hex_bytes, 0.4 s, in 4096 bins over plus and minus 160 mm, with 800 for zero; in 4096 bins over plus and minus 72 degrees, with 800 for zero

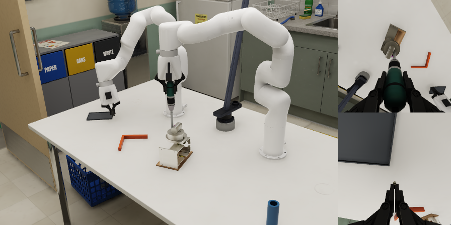R -357 892 1962, 14 97 -22, 98 -10 19, 2. L -23 617 1581, -1 100 -1, -100 -1 3, 33. Camera 953, -2 42 91, 100 5 0

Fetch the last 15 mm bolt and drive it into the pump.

4F395786C7C16AD3B5FFF8067F880A800800800FFF
